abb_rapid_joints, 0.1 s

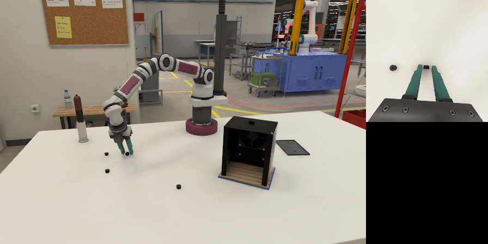R joints 53 66 60 -39 89 -54, 225 -390 22, -39 14 -91, 34 94 0, 25. Camera 1206 -345 497, -92 19 -34, 20 98 -1
MoveAbsJ [53.2,66.2,59.8,-39.4,89.1,-53.9], vmax, fine, tool0;
g_MoveTo 25.3;

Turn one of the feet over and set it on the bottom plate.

MoveAbsJ [57.2,54.1,81.1,-24.2,61.7,-48.5], vmax, fine, tool0;
